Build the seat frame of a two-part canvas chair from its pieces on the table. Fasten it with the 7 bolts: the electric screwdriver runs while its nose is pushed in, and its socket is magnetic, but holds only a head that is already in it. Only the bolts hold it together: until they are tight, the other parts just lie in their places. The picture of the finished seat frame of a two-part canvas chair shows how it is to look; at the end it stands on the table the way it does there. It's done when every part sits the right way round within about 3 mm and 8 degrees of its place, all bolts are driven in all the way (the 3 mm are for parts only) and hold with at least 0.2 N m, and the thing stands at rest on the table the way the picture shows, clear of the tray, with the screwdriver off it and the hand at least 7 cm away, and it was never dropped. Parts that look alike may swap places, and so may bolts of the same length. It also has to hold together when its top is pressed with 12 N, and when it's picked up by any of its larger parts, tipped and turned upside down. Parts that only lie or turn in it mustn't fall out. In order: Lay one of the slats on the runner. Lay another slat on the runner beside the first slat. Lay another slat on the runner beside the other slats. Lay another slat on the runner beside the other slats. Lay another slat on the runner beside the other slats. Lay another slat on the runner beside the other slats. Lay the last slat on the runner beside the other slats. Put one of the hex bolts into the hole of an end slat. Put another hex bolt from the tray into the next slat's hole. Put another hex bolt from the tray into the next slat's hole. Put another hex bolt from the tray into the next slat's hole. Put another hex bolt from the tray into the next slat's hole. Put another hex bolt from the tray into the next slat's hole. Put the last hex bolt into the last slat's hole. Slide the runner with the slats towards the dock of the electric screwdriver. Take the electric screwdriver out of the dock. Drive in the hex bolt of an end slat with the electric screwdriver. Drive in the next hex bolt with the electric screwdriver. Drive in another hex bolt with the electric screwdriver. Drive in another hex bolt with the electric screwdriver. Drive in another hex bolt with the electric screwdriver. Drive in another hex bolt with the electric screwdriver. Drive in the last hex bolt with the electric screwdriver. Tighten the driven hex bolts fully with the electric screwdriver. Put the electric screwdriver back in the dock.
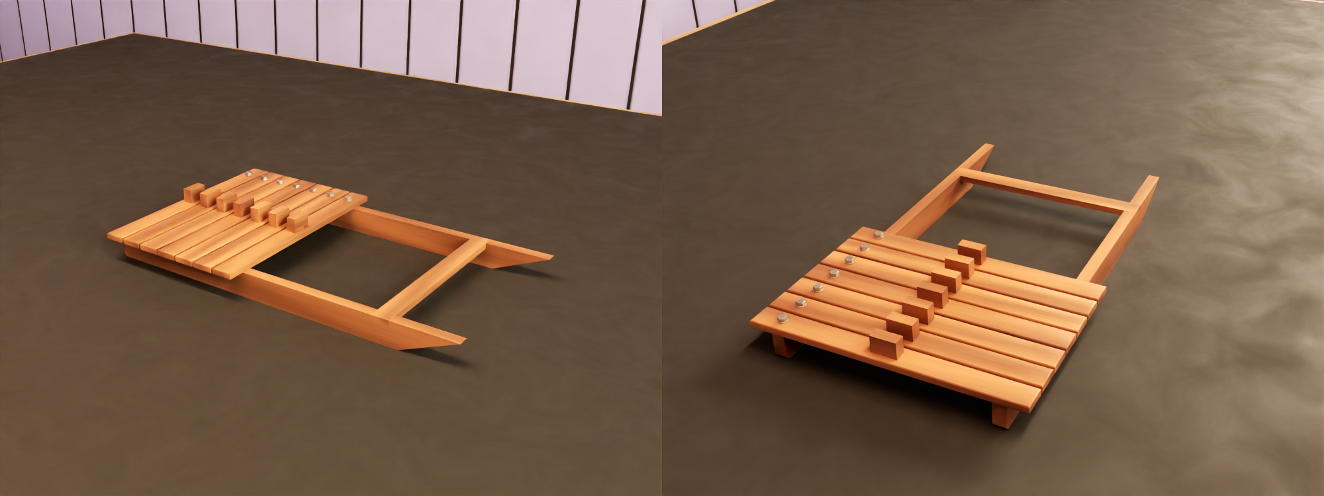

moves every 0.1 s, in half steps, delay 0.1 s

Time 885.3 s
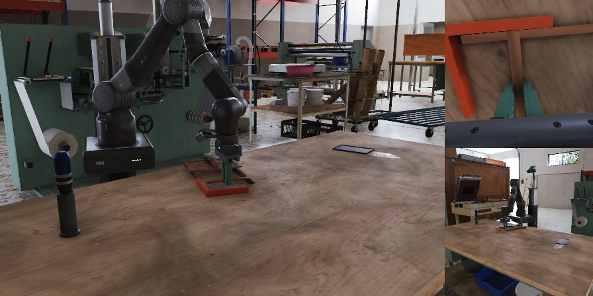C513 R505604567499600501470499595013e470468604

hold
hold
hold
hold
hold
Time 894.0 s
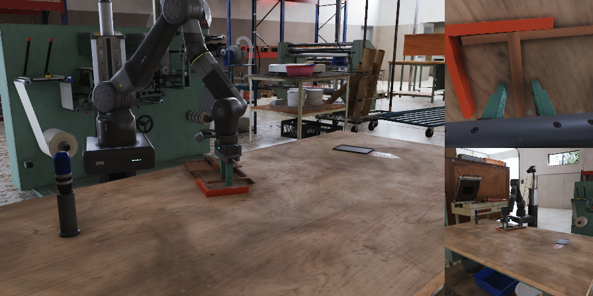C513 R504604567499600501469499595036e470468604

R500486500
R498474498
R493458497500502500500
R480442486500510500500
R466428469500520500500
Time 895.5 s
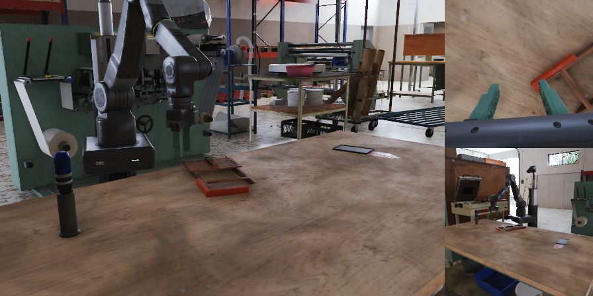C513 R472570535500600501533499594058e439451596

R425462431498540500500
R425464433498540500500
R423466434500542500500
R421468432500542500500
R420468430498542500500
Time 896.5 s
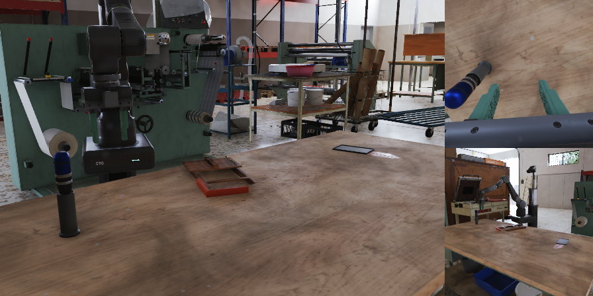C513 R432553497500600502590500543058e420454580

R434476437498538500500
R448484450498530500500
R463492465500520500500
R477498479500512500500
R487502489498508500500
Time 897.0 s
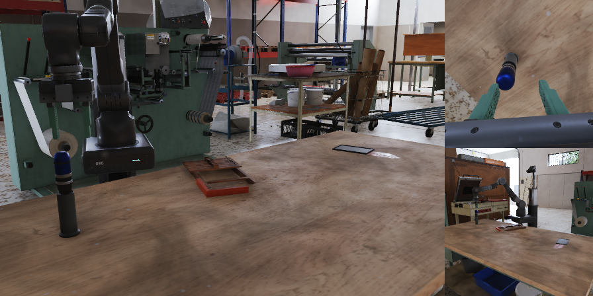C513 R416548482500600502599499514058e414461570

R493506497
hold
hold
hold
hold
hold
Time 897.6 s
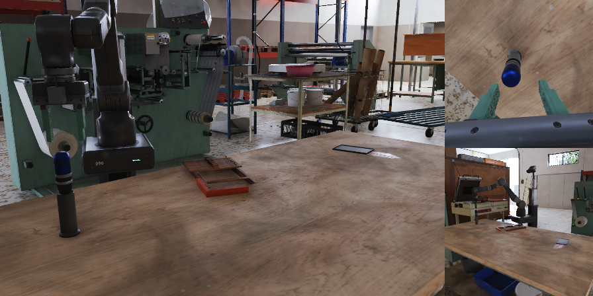C513 R414549480500600501599500510058e413462568

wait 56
R498504502
R492516502
R486532501
R482548502500500502500
R484560502
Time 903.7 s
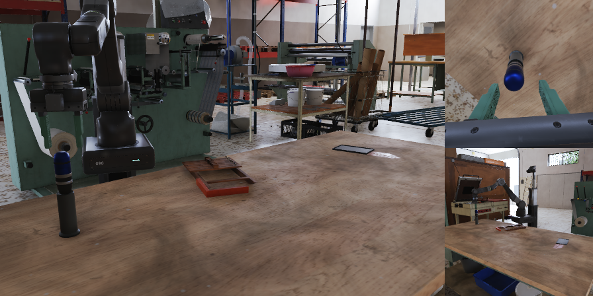C513 R412554480500600501599500510058e413463567

R492564502
R498562502
R502554502
R502546502
R500530502
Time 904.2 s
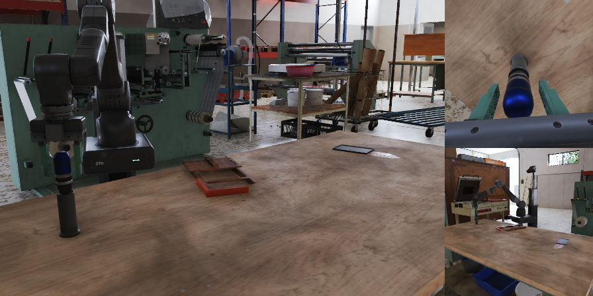C513 R411570480499600501599500510058e413468562

R499520504
R498510502
R500506500
hold
hold
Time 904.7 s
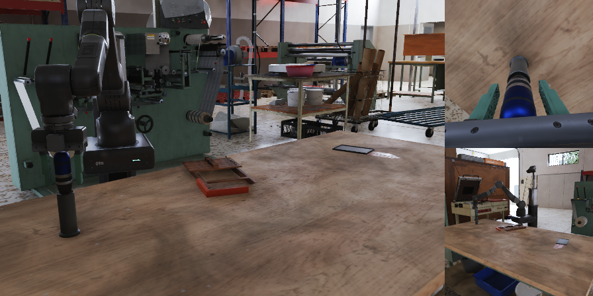C513 R411575480499600501599500510058e413470560

R501498504500500500460
R499498504500500500460
R500498502500500500460
hold
R500498502500500500460
R500498502500500500490
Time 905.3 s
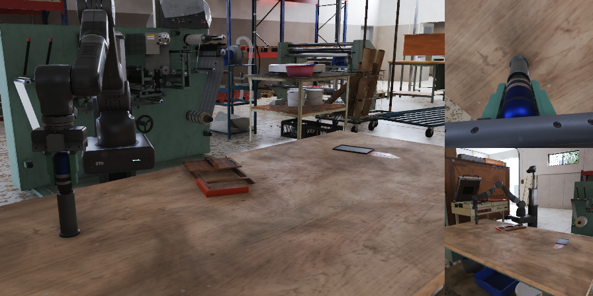C513 R411575480499600501599500510036e413470560

R500498502500500500490
R500498502500500500490
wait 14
R500486502
R498466502
R498434502
R500406502
R502394502
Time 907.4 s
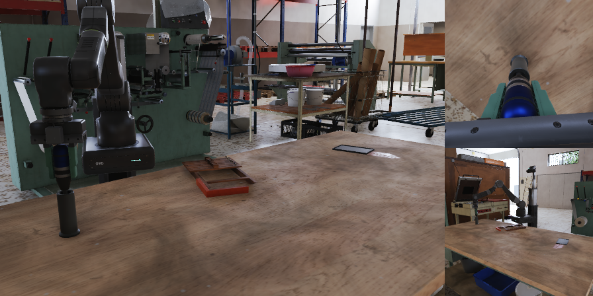C513 R410568480499600502599500510036e413468563

R502392502
R509398510500498500500
R516404525500494500500
R529422547500490500500
R540444565500486500500
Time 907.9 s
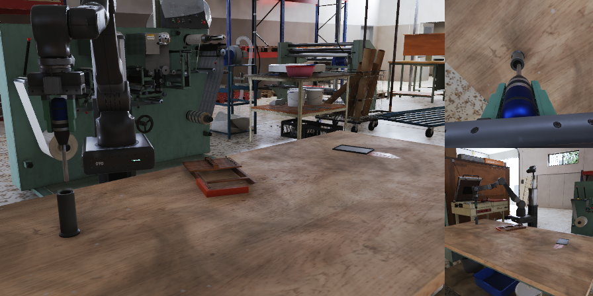C513 R412541482499600501599500512036e412459572

R549466579500484500500
R555482588500482500500
R558492593500480500500
R558496593502480500500
R556498592502480500500
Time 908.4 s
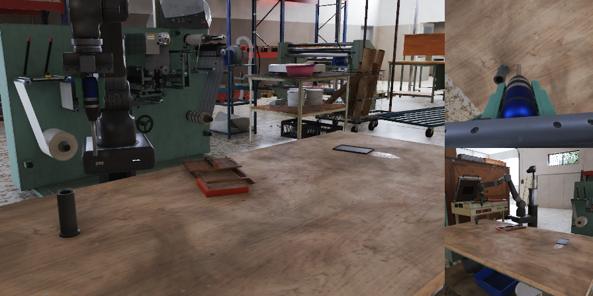C513 R425533502499600501596501527036e415446590

R554500592500482500500
R554500594500482500500
R554502594502480500500
R554506592502480498500
R556508590500480498500
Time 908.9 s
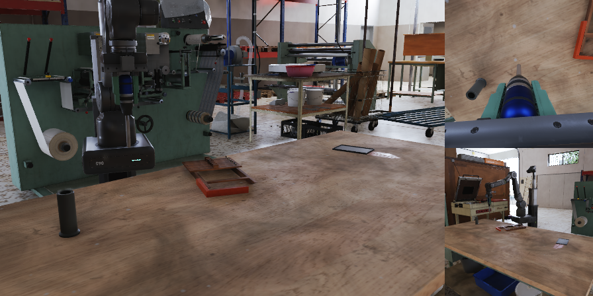C513 R440534527499600501590501544036e416439609

R556506590500480500500
R556506590502480500500
R556508590502482500500
R556508590500482500500
R556508590500480500500
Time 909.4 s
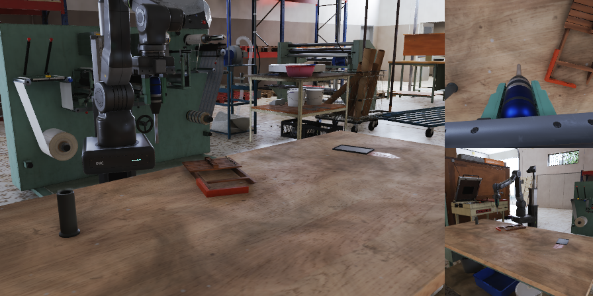C513 R455537551499600501580501560036e416435622

R556510590502480498500
R556512590502480498500
R554514590500480500500
R554516590500482500500
R555514588502482500500
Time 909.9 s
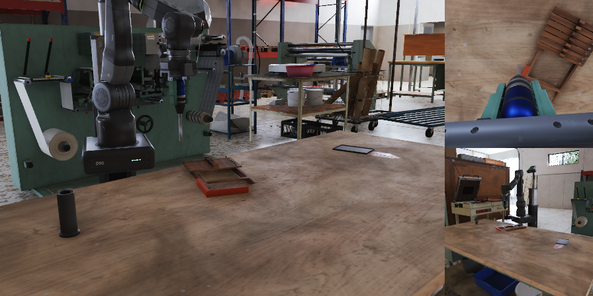C513 R470541575498600500568501574036e415434631

R557514587502480498500
R557518589502480498500
R557518589502480500500
R557516587502482500500
R557516587502482500500
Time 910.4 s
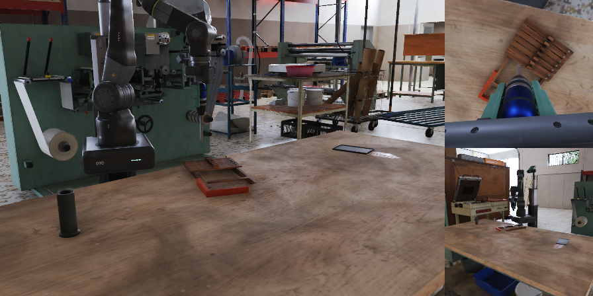C513 R486546599498600500553501585036e419434635

R557518587502480500500
R557522585500480500500
R554524584500482498500
R545530572502484498500
R533538554502488500500
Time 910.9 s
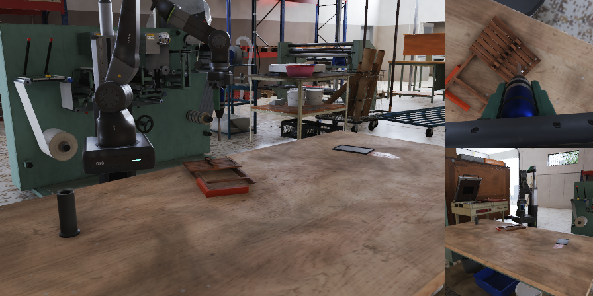C513 R501552622498600499538501593036e430437641

R517536531502494500500
R509528514
R503518503
R500510500
R500504500
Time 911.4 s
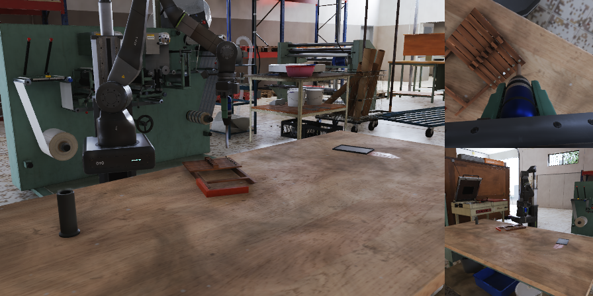C513 R506560630499600500533500595036e438440643

hold
hold
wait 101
R496500501498498500500
R494508508492498500500
R491518516487500499500
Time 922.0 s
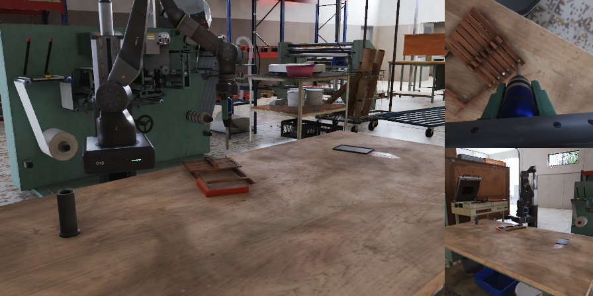C513 R506562630499600500532501595036e439440643

R490526521485500497500
R492528518485500499500
R496520509492500500500
R498514500
R499508496
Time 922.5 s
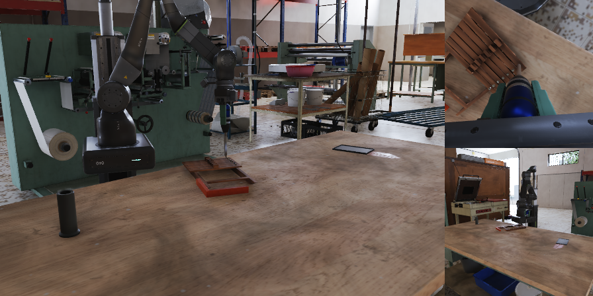C513 R504568634499599488532512594036e442442648

R497508497
R498506498
hold
hold
R499502496
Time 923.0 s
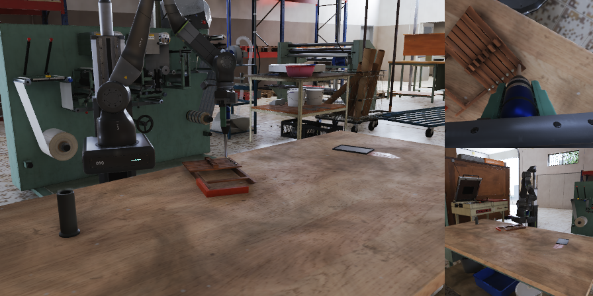C513 R504569634500599488532511594036e443442648

R498502492504500501500
R499502488508502500500
R499502486512502499500
R499502486512500499500
R499502486512500499500
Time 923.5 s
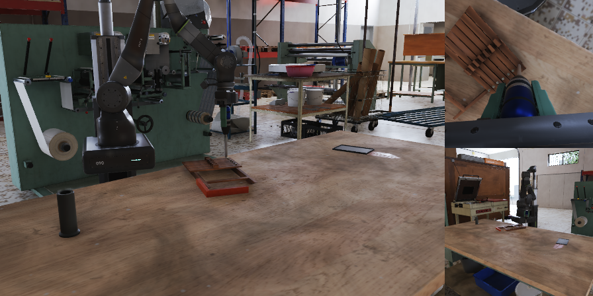C513 R504569632499600494532506594036e444442646

R499502488508500500500
hold
hold
R498502498500500498500
hold
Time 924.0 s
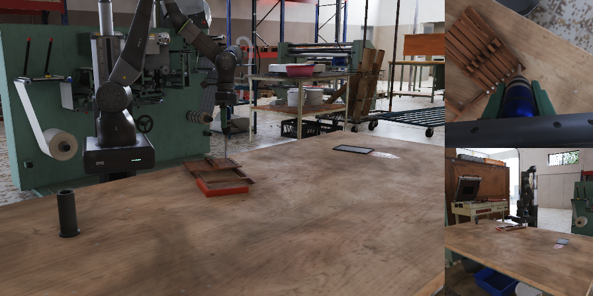C513 R505569630498600500532500595036e444442644

hold
R500502498500500500500
hold
hold
hold
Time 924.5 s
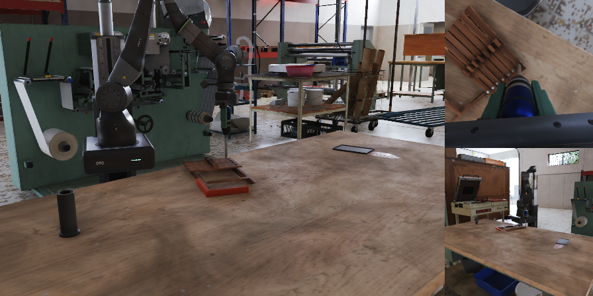C513 R505569630498600501532500595036e444442643

R498504500
R498506500
R498508498
R500508498
hold
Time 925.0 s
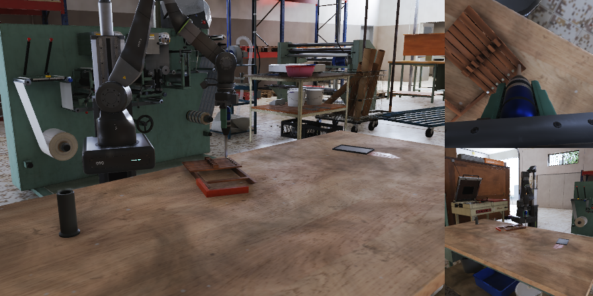C513 R505570630499600500532500595036e444442643

R498506498
R498508498
hold
hold
R498508498
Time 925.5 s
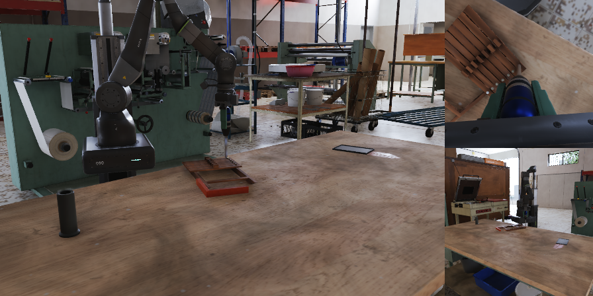C513 R505570630499600500532500595036e445442643

hold
hold
R500508500
hold
hold
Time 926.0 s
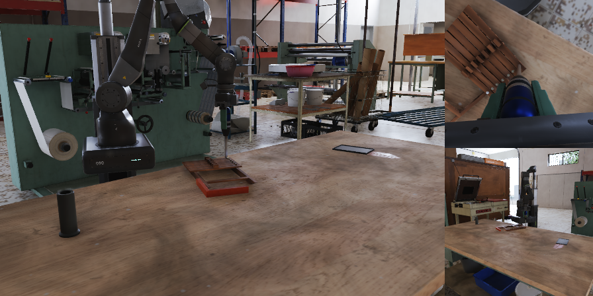C513 R505570630499600500532500595036e445443643

R498508498
hold
R498508498
hold
hold
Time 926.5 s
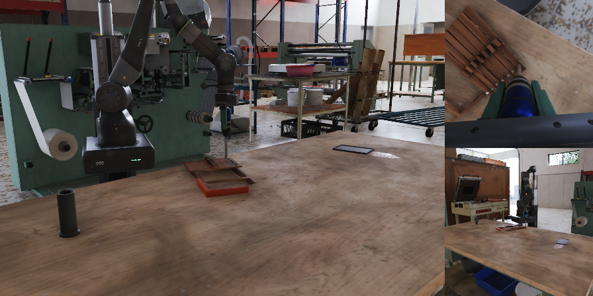C513 R505570630499600500532500595036e445443643

R498510498
hold
hold
hold
hold
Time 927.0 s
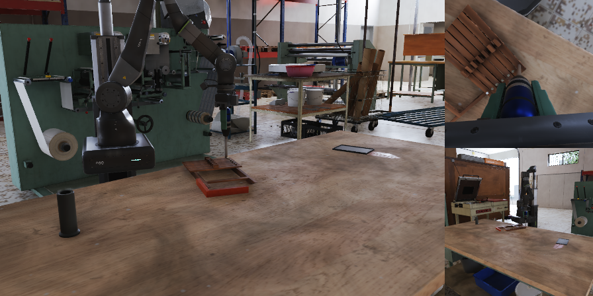C513 R505571630499600500532500595036e445443643

hold
hold
hold
hold
hold
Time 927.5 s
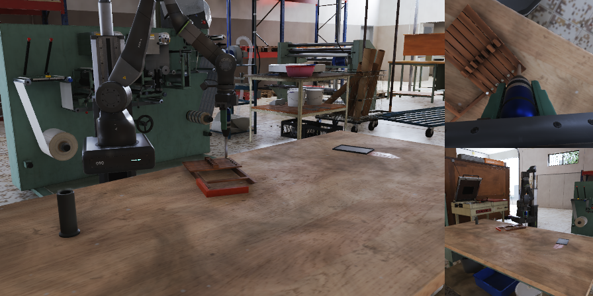C513 R505571630499600500532500595036e445443643

hold
R498510498
hold
R498508498
hold
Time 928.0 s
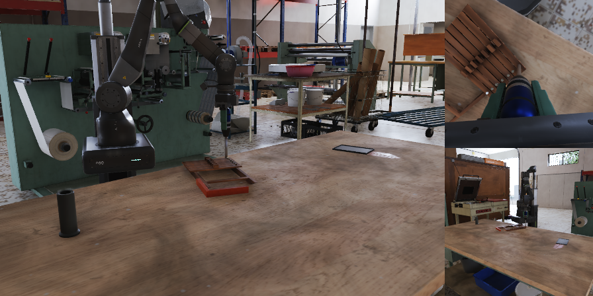C513 R505571630499600500531500595036e445443643

hold
R498508498
R498510498
hold
hold
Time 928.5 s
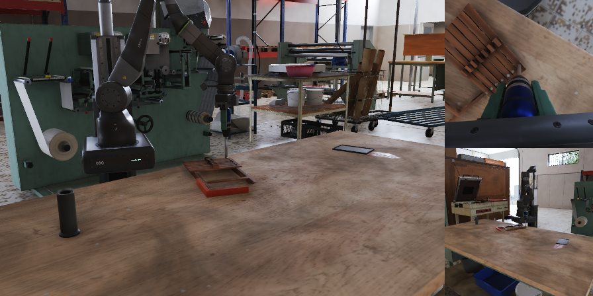C513 R505571630499600500531500595036e445443643

hold
hold
hold
hold
hold
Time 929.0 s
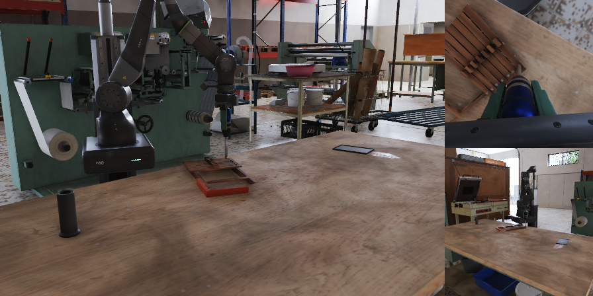C513 R505571630499600500532500595036e445443643

hold
hold
hold
hold
R491508498501500494500
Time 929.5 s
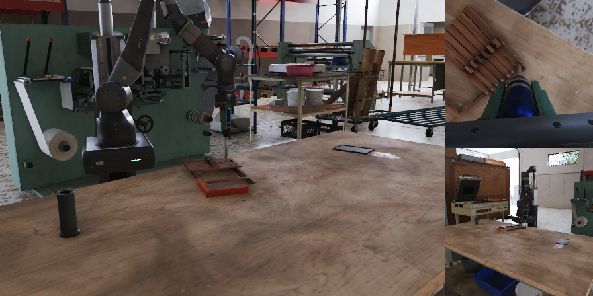C513 R505571630499600500532500595036e445443643

R484506493503500487500
R475506491507500478500
R469504489510500473500
R467504489510500471500
R469504491510502471500
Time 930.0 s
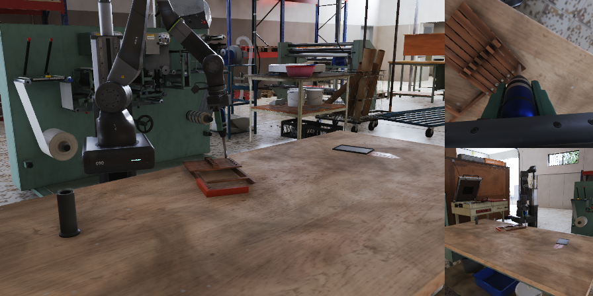C513 R500571629514599505531490595036e437439642

R472504492508502473500
R474502494509500475500
R484492493505500487500
R495476495502500498500
R512466499496500511500
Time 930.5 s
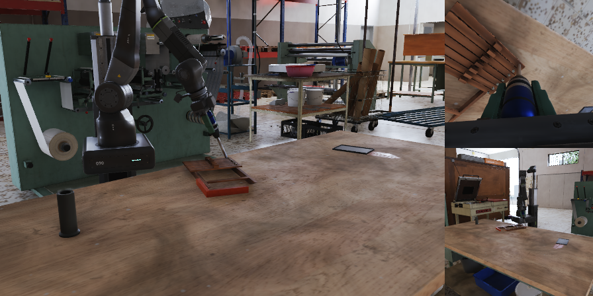C513 R494571627537592512528476593036e428437639

R526466498493500522500
R534472496490500529500
R538476495491500531500
R534478496490500529500
R530482495490500527500
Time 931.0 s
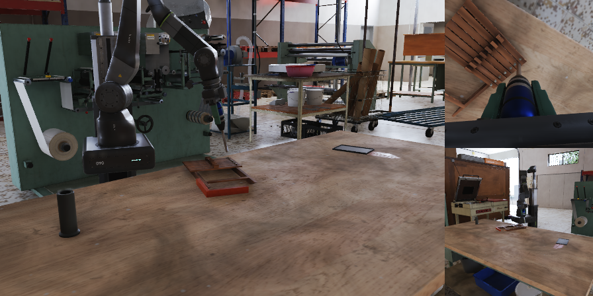C513 R501563626517598507531488594036e431437640

R522488497492500520500
R516492498495500513500
R508494498498500509500
R504494499
R502496500
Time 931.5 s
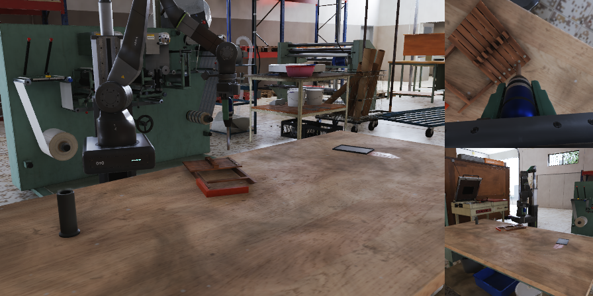C513 R507561626499600500532500595036e439440641

R500498500500500500500
hold
hold
hold
hold
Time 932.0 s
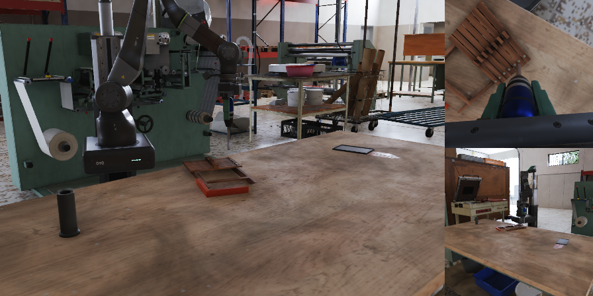C513 R507561626499600500532500595036e440440641

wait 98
R498500498
R495510495503500497500
R492520494507500496500
R490526492507500496500
R493526495505500497500
R493520497503500497500
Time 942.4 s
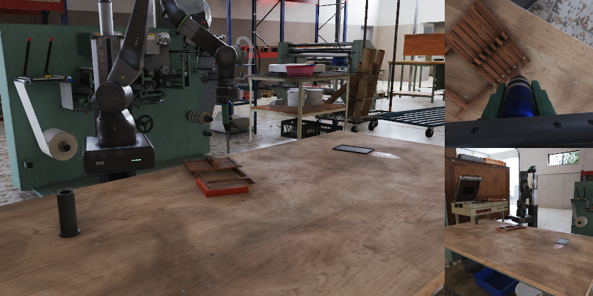C513 R506565625501600504532496595036e441441640

R498512498
R498508500
R498510500
hold
hold
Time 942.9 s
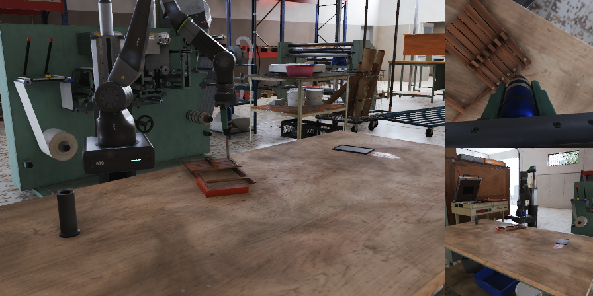C513 R506569624502600505532494594036e444442640

hold
R497504503
R497504507500500502500
R498502509499500504500
R498502511497500505500
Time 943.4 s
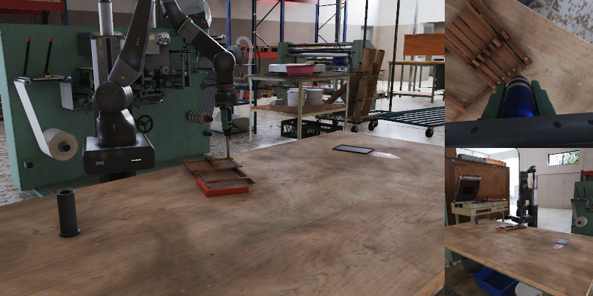C513 R506569624502600504532496594036e444442640

R500502510499500504500
R500504508499500504500
R500504508
R497502507500500502500
hold
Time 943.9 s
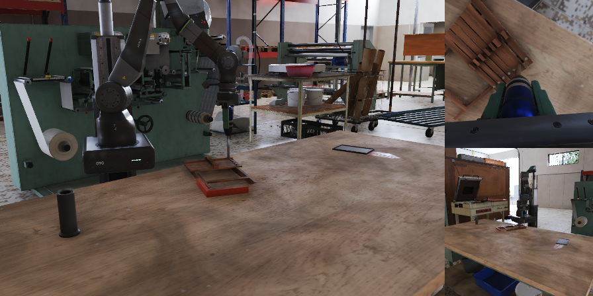C513 R507569626499600499533501595036e445443642

R497504503
hold
hold
hold
hold
